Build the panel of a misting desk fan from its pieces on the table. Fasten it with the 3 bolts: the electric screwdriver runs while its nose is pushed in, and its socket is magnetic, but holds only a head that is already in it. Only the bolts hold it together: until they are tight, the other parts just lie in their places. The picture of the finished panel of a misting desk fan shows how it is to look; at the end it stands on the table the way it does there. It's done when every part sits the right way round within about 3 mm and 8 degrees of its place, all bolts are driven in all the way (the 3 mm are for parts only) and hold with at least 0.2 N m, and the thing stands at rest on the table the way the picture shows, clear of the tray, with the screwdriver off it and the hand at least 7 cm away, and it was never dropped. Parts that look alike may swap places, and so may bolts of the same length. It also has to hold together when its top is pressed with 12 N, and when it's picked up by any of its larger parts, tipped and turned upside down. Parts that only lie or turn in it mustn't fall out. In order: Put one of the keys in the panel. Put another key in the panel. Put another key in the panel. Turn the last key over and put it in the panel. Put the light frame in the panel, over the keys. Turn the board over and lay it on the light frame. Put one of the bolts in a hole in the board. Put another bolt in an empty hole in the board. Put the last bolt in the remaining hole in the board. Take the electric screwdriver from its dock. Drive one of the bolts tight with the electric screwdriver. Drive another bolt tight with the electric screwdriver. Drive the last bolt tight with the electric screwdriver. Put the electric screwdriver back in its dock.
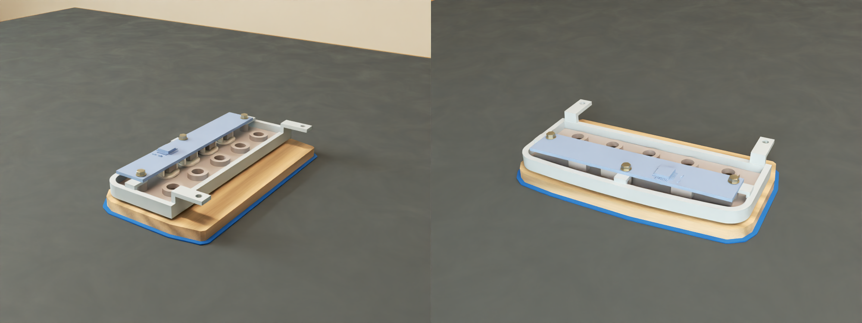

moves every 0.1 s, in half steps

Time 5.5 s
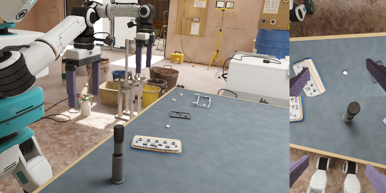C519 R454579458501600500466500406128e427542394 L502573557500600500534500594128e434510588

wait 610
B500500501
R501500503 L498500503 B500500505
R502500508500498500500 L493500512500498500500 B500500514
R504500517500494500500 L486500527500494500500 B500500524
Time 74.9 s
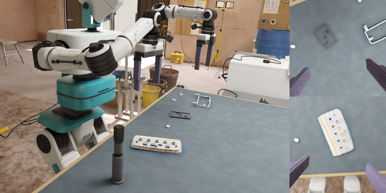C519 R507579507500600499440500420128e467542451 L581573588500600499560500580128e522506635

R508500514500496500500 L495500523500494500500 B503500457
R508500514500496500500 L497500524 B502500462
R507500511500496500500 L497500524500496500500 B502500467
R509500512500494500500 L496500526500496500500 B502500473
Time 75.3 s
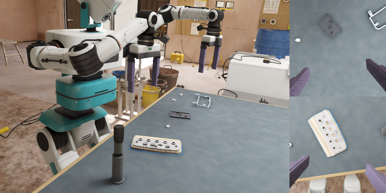C519 R503579500500600499433500426128e457542448 L585573574500600499567500574128e531507626

R510500514500494500500 L498500527500494500500 B501500478
R509500512500496500500 L498500527500494500500 B501500484
R509498512500496500500 L495500527500496500500 B501500489
R511500512500494500500 L498500527500496500500
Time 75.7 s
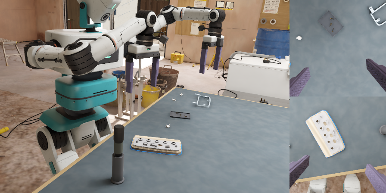C519 R502579498500600500432500427128e454541449 L585573571500600499568500573128e533509626

R510500511 L499500525500496500500
R507500511500496500500 L497500524500496500500
R505500508 L498500515
hold
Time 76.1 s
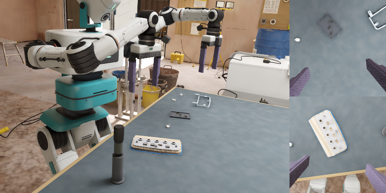C519 R504579501500600500434500425128e455541451 L585573576500600499566501575128e532511629

L500500500
hold
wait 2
R502500501 L499500502500498500500
R500500500 L500500500500500500500
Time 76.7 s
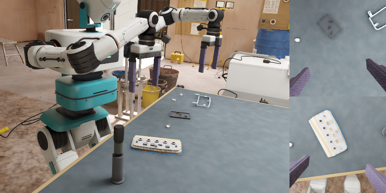C519 R504579501500600500434500425128e455541451 L585573576500600499566500576128e532510630

hold
hold
hold
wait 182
L502504501500502500500
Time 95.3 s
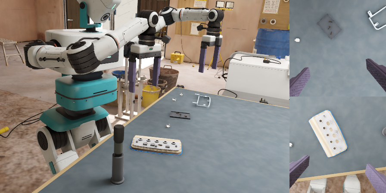C519 R504579501500600500434500425128e455541451 L585573576500600499566500575128e532510629

L505508503501504498500
L507516507504506498500e498496499
L511522509505510496500
L514526511506514494500e497494498
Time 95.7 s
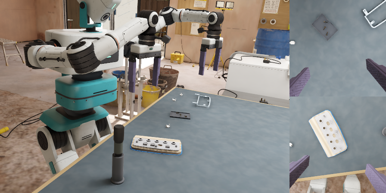C519 R504579501500600500434500425128e455541451 L587577577503600502571497571128e532510629

L517534515507518493500e495494497
L519540519510522492500e497494498
L520544524511524493500e498494496
L519548530511528493500e495492497
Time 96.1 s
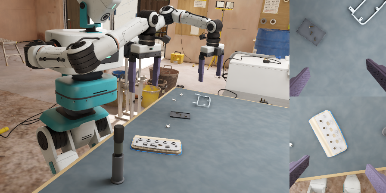C519 R504579501500600500434500425128e455541451 L591586582509599509581488557128e532509628

L518554535511532493500e494492499
L518556539514536492500e495490497
L515560547518540494500e495490497
L511562551517544496500e495490497
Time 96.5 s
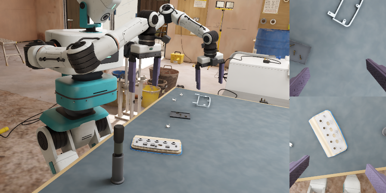C519 R504579501500600500434500425128e455541451 L594599592517597516593479529128e531507627

L508566555517550496500e493492500
L504574550517560496500e494500510
L501578524509572494500e495514523
L501570468496582488500
